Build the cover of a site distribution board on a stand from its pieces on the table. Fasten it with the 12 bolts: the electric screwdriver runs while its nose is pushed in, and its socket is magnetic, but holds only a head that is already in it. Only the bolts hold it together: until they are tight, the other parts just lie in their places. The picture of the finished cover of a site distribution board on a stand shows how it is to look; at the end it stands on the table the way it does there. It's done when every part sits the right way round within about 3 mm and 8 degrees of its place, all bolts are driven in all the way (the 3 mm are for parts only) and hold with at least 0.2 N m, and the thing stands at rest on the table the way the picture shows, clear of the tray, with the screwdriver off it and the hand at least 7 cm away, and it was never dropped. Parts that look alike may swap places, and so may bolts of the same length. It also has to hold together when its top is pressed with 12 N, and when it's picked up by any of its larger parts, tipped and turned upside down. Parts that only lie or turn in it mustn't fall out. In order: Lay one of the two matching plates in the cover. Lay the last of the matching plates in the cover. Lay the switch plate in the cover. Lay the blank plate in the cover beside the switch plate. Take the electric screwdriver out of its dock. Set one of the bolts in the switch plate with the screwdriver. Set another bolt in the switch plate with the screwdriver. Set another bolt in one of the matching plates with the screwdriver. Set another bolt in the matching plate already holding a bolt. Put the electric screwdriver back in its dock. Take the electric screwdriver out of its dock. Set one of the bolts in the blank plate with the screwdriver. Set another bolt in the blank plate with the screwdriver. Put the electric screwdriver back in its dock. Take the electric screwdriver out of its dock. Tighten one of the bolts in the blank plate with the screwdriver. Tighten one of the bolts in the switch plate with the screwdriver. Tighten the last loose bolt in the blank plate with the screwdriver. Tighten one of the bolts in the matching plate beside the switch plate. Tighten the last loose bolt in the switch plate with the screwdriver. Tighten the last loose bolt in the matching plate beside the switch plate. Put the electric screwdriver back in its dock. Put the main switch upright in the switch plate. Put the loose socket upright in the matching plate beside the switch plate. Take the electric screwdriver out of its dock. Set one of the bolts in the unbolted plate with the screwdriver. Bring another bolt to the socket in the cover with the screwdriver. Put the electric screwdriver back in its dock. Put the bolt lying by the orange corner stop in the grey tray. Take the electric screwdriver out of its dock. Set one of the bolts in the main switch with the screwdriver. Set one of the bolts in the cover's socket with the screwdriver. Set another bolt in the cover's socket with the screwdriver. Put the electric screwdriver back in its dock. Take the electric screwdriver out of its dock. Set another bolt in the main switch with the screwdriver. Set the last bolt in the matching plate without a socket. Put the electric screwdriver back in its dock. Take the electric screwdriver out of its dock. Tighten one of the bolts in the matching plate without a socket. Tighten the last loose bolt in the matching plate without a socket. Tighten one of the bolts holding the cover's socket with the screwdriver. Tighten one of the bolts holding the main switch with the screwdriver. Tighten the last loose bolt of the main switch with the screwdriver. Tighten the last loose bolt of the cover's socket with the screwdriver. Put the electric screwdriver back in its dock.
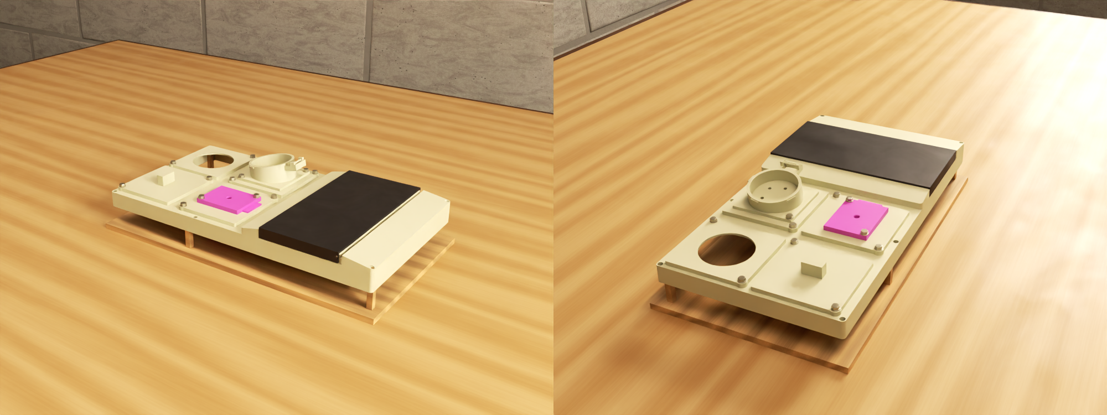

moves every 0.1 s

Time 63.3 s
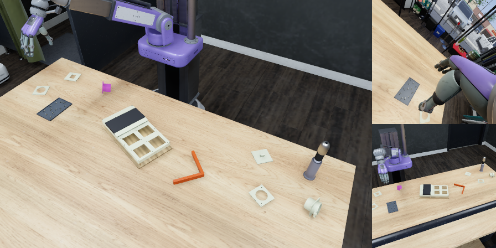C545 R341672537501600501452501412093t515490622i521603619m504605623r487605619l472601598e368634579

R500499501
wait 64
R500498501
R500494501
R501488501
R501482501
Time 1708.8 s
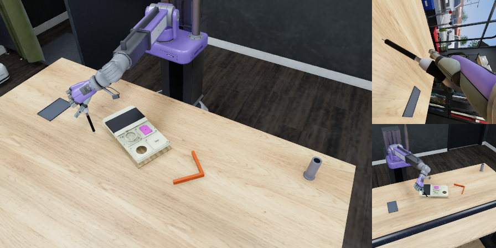C545 R385710489444573539436492423000t566595579i521541585m505534580r489532576l473540572e435676518

R539489472507485507500
R540489473506485507500
R542490473506486508500
R543491474507486508500
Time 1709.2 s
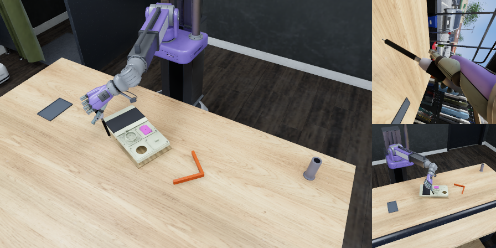C545 R402706476428561532455495411000t566595579i521541585m505534580r489532576l473540572e451676512

R544491475507486508500
R545492477506486508500
R546493478506487509500
R548492478506487509500
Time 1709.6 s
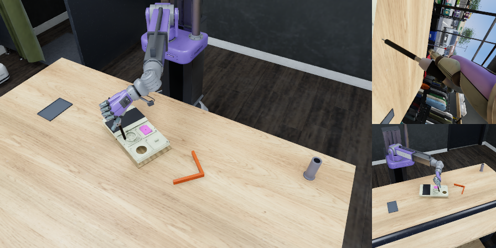C545 R421702465415548522475500403000t566595579i521541585m505534580r489532576l473540572e468677507

R550493479505487509500
R549495482505487509500
R545500484505489508500
R540505486504491506500
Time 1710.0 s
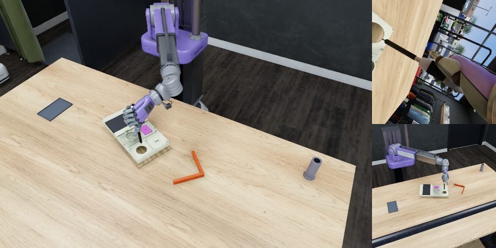C545 R441701456406534509492506400000t566595579i521541585m505534580r489532576l473539572e486680504

R531509489502494504500
R522510492501496502500
R513508495
R507505498
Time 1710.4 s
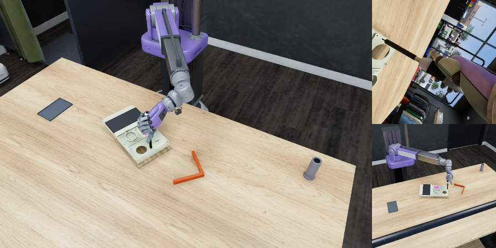C545 R452705451405529504498508400000t566595579i521541585m505534580r489532576l473539572e494685502

R502503500
hold
hold
hold
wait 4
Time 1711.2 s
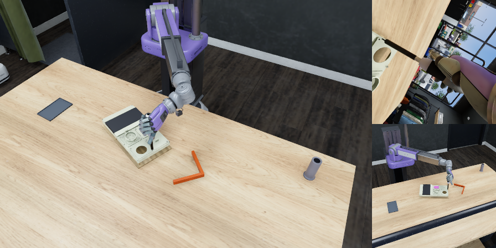C545 R452706451405530504498508400000t566595579i521541585m505534580r489532576l473539572e495686502

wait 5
R499498502
R498498503
R497498503
R497498503
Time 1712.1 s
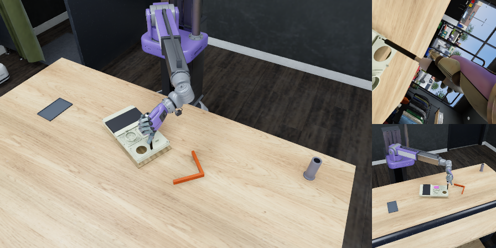C545 R451706451405530504498508400000t566595579i521541585m505534580r489532576l473539572e494686502

R497498503
R498499503
R499501502
hold
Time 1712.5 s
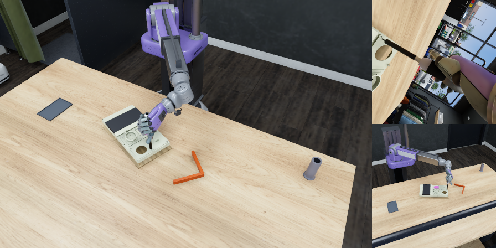C545 R451707452405530504498508400000t566595579i521541585m505534580r489532576l473539572e493686503

hold
R500499502
hold
R500499502
R500500501
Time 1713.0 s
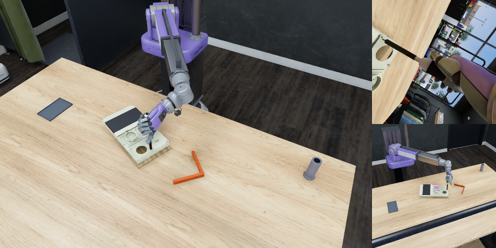C545 R451707452405530504498508400000t566595579i521541585m505534580r489532575l473539572e494687503

hold
hold
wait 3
R500498501
R500496502
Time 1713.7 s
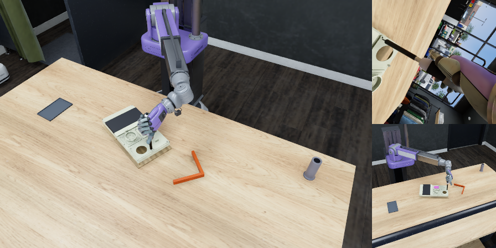C545 R451707452405530504498508400000t566595579i521541585m505534580r489532575l473539572e494687503

R501496502
R502497502
R503498501
hold
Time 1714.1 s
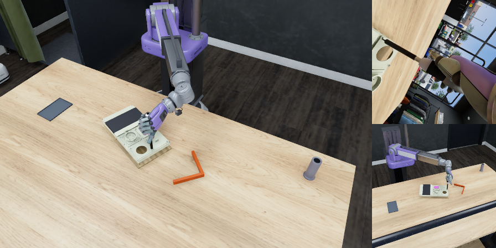C545 R452707452405530504498508400000t566595579i521541585m505534580r489532575l473539572e494686503

R500499501
hold
R500499501
R500499501
hold
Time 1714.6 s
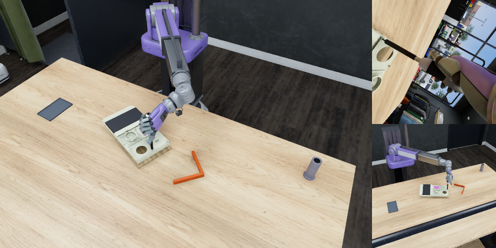C545 R452707452405530504498508400000t566595579i521541585m505534580r489532575l473539572e495687503

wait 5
R499498501
R499497501
hold
R500497502
hold
R500498501
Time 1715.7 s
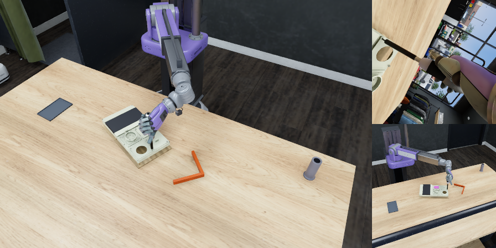C545 R452707452405530504498508400000t566595579i521541585m505534580r489532575l473539572e495686503

hold
R500499501
R500500501
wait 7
R499497501
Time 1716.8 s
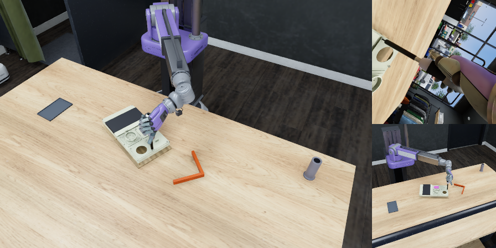C545 R452707452405530504498508400000t566595579i521541585m505534580r489532575l473539572e495687503

R499496502
hold
R500498501
hold
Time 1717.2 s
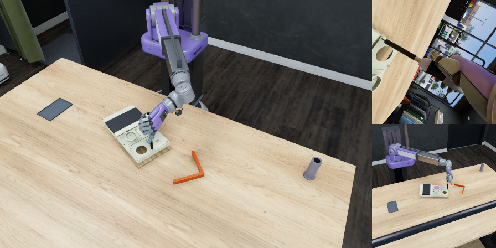C545 R452707452405530504498508400000t566595579i521541585m505534580r489532575l473539572e494686503

R500499501
hold
hold
R499499501
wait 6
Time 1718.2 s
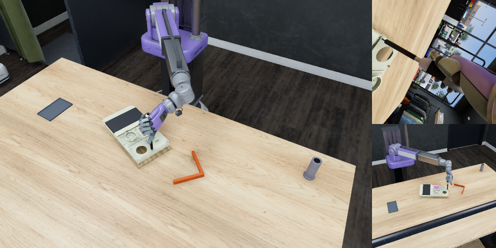C545 R452707452405530504498508400000t566595579i521541585m505534580r489532575l473539572e494687503

R500499501
hold
hold
R500499501
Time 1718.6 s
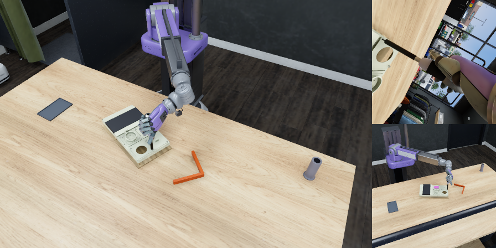C545 R452707452405530504498508400000t566595579i521541585m505534580r489532575l473539572e494687503

hold
hold
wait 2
R500499501
hold
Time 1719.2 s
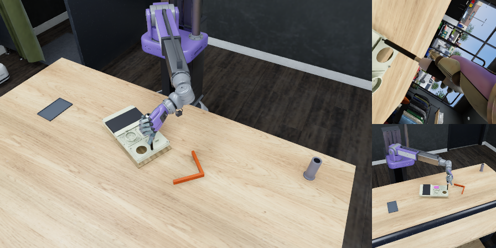C545 R452708452405530504498508400000t566595579i521541585m505534580r489532575l473539572e495687503

R499499501
R499499501
hold
R500499502
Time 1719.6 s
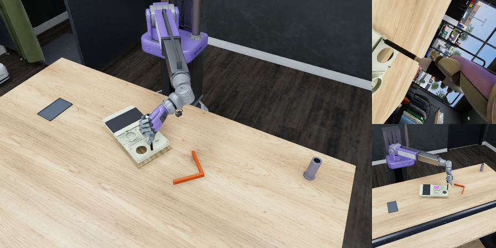C545 R452708452405530504498508400000t566595579i521541585m505534580r489532575l473539572e494688502

R500499502
R500499501
R500499501
R499499502
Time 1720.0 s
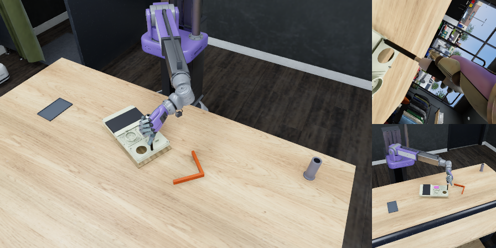C545 R452709452405530504498508400000t566595579i521541585m505534580r489532575l473539572e495688503

R500499502
R500499502
hold
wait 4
R499500501
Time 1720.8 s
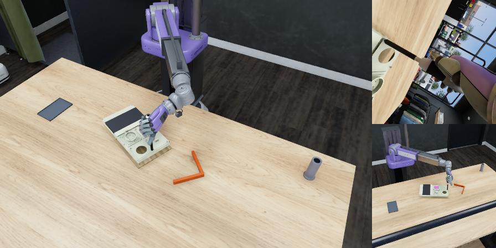C545 R452709452405530504498508400000t566595579i521541585m505534580r489532575l473539572e495688503

R498501502
R497502502
R497503501
hold
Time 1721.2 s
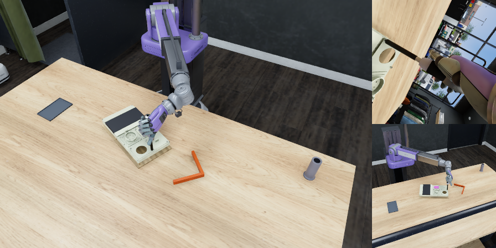C545 R451709452405531504498508400000t566595579i521541585m505534580r489532575l473539572e494688503

hold
hold
hold
hold
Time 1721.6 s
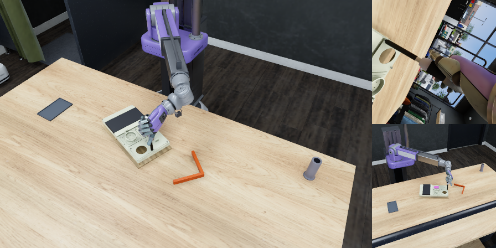C545 R451710452405531504499508400000t566595579i521541585m505534580r489532575l473539572e494688503

hold
hold
hold
hold
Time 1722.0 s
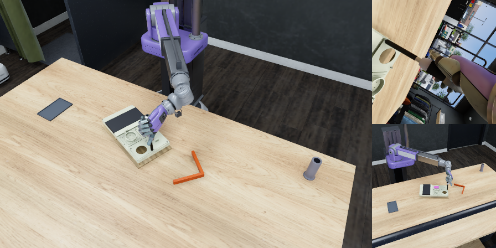C545 R451710452405531504499508400000t566595579i521541585m505534580r489532575l473539572e494688503

hold
hold
hold
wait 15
R499502501
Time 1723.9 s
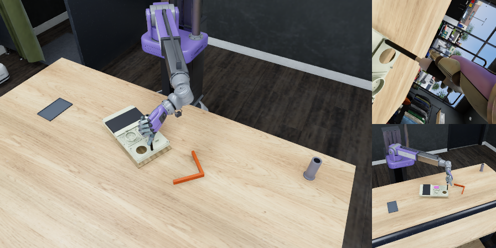C545 R451710452405531504499508400000t566595579i521541585m505534580r489532575l473539572e494688503

hold
hold
hold
hold
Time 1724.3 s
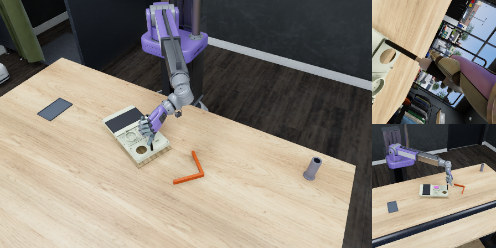C545 R451710452405531504499508400000t566595579i521541585m505534580r489532575l473539572e494689503

hold
hold
hold
hold
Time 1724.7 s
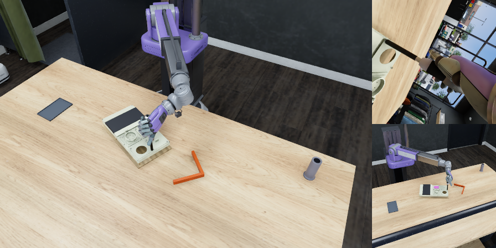C545 R451710452405531504499508400000t566595579i521541585m505534580r489532575l473539572e494689503

hold
R499500502
R500498502
R501497502
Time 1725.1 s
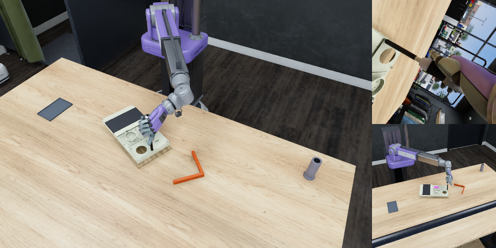C545 R452709452405531504498508400000t566595579i521541585m505534580r489532575l473539572e494688503

hold
hold
hold
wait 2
R500499501
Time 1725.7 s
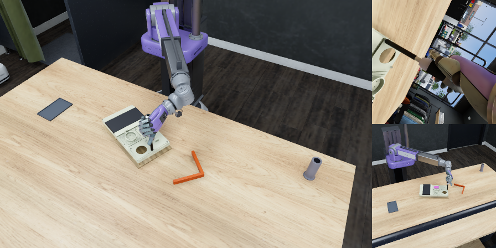C545 R452709452405530504498508400000t566595579i521541585m505534580r489532575l473539572e494688503

R501499501
hold
R501498501
R505497501500500504500
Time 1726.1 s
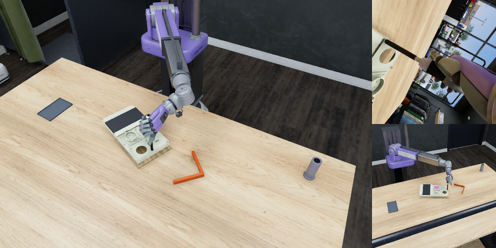C545 R452709452404529504498508400000t566595579i521541585m505534580r489532575l473539572e495688503

R510495501500500509500
R514495501500500511500
R514496501500500511500
R509497501500500507500
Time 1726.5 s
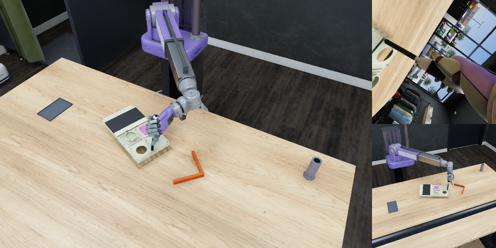C545 R458708452401514504497507400000t566595579i521541585m505534580r489532575l473539572e501693503

R503497501500500503500
hold
R500498501
hold
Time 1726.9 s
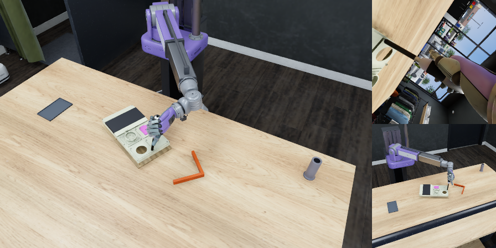C545 R458707452401513504497507400000t566595579i521541585m505534580r489532575l473539572e502694503

R506498501500500504500
R514497502500500511500
R518498502500500515500
R517499502500500515500
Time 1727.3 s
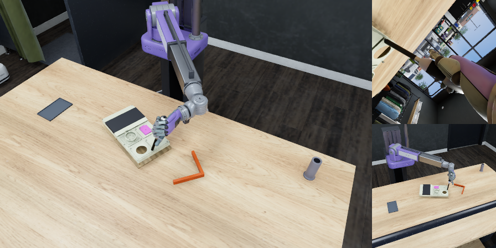C545 R464707452400497504496507400000t566595579i521541585m505534580r489532575l473539572e507699502

R512499502500500510500
hold
R499497501
R499496501500500500500
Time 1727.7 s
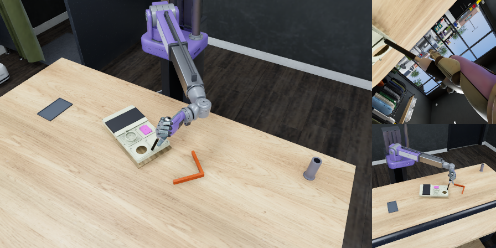C545 R466706452401490504496507400000t566595579i521541585m505534580r489532575l473539572e510703502

hold
hold
R499498501
hold
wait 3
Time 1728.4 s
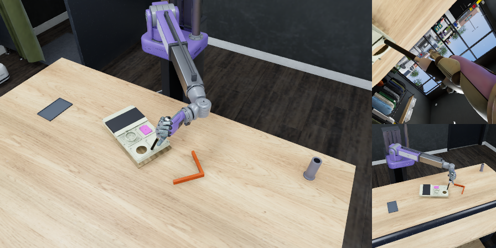C545 R466706452401490504496507400000t566595579i521541585m505534580r489532575l473539572e510703502

hold
hold
hold
hold
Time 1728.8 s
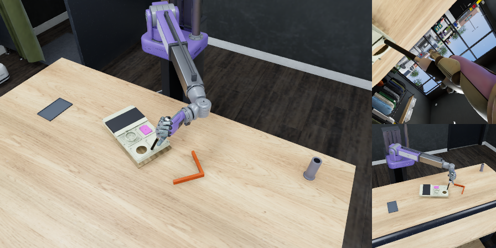C545 R466706452401490504496507400000t566595579i521541585m505534580r489532575l473539572e510703502

hold
hold
hold
hold
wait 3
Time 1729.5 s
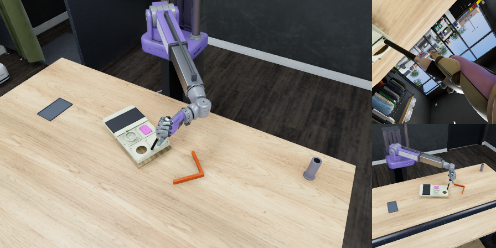C545 R466706452401490504496507400000t566595579i521541585m505534580r489532575l473539572e510703502

hold
hold
hold
hold
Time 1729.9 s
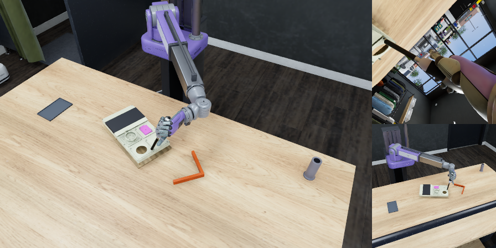C545 R466706452401490504496507400000t566595579i521541585m505534580r489532575l473539572e510703502

hold
hold
hold
hold
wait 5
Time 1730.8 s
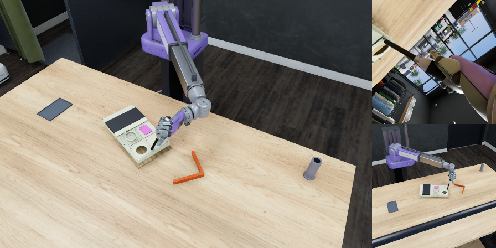C545 R466706452401490504496507400000t566595579i521541585m505534580r489532575l473539572e510703502

hold
hold
hold
hold
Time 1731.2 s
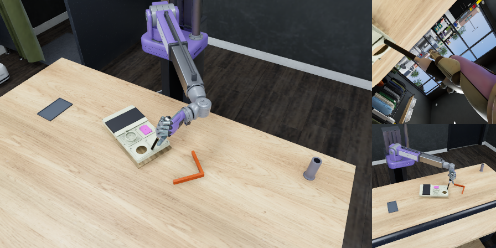C545 R466706452401490504496507400000t566595579i521541585m505534580r489532575l473539572e510703502

hold
R499498501
R500496501
R501492501
